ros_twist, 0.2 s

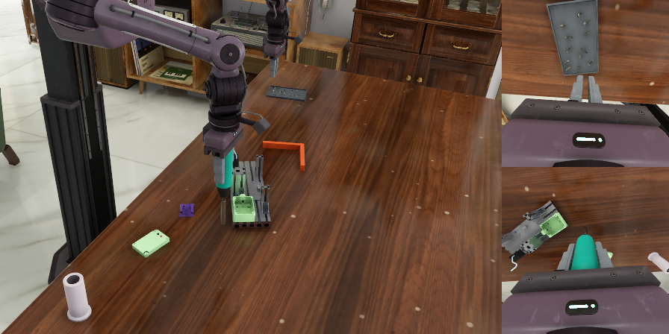R 524 -298 212, 0 -1 -100, -1 -100 1, 36. L 353 585 86, 0 0 -100, -1 -100 0, 9. Base. Camera 904 -1216 873, -27 79 -54, 93 35 4

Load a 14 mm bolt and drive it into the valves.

right_twist: {linear: {x: 0.000, y: 0.000, z: 0.000}, angular: {x: 0.00, y: 0.00, z: 0.00}}
right_gripper: {position: 0.026}
left_twist: {linear: {x: 0.000, y: -0.002, z: 0.001}, angular: {x: 0.00, y: 0.00, z: 0.00}}
left_gripper: {position: 0.010}
cmd_vel: {linear: {x: 0.016, y: 0.063}, angular: {z: 0.00}}
